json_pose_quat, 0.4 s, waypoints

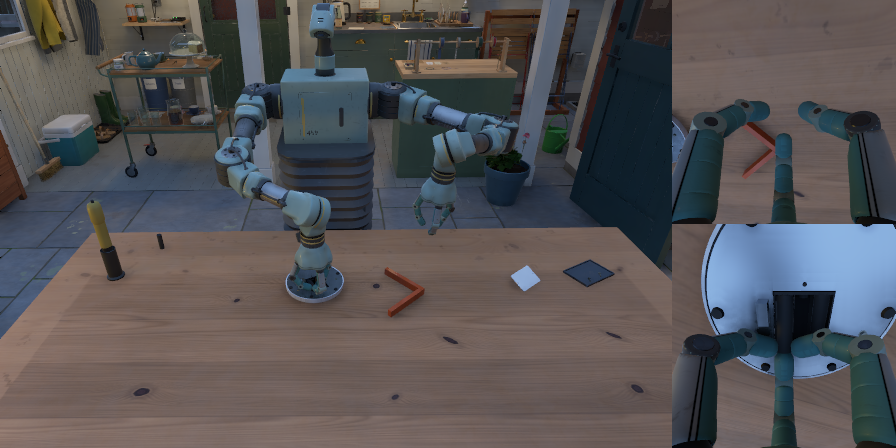R 581 -25 778, 0 0 -100, 8 100 0, 8, tips 0 -15 133, 13 8 132, -4 2 130. L 451 293 897, -13 -7 -99, -42 91 -1, 33, tips 0 24 147, 21 -12 147, -21 -13 147. Base. Camera 1532 41 1545, -86 -1 -51, 0 100 -1
{"right": {"position": [0.581, -0.025, 0.778], "rotation": [0.000, 0.039, 0.999, 0.000], "gripper": 0.008, "thumb": [0.000, -0.015, 0.133], "index": [0.013, 0.008, 0.132], "middle": [-0.004, 0.002, 0.130]}, "left": {"position": [0.451, 0.293, 0.897], "rotation": [0.073, 0.216, -0.973, 0.021], "gripper": 0.033, "thumb": [0.000, 0.024, 0.147], "index": [0.021, -0.012, 0.147], "middle": [-0.021, -0.013, 0.147]}, "base": [0.000, 0.000, 0.000]}

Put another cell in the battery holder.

{"right": {"position": [0.581, -0.025, 0.782], "gripper": 0.000, "thumb": [0.000, -0.010, 0.130], "index": [0.008, 0.004, 0.129], "middle": [-0.002, 0.001, 0.130]}, "left": {"position": [0.451, 0.293, 0.898], "rotation": [0.077, 0.216, -0.973, 0.019], "gripper": 0.034, "thumb": [0.000, 0.025, 0.147]}, "base": [0.000, 0.001, 0.000]}
